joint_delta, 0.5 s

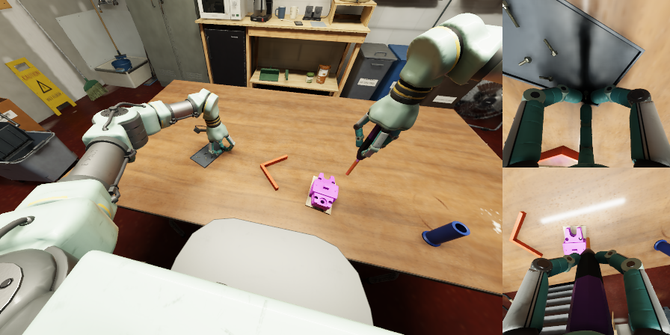R joints 112 42 -103 98 -109 107 -26, 510 -229 224, 1 2 -100, -70 -72 -2, 26, tips 0 -18 146, 19 12 147, -19 12 146. L joints 80 35 -93 64 -114 89 34, 610 263 3, 0 -12 -99, 85 52 -6, 16, tips 0 16 132, 14 -7 132, -13 -8 133. Torso joints 289. Base. Camera 101 16 559, 61 14 -78, 22 -98 0

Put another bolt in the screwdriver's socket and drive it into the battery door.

R501499500498500501499485t503521488i461482470m535485476 L496498500497500496500485t500494497i492503496m507504495 B500500500
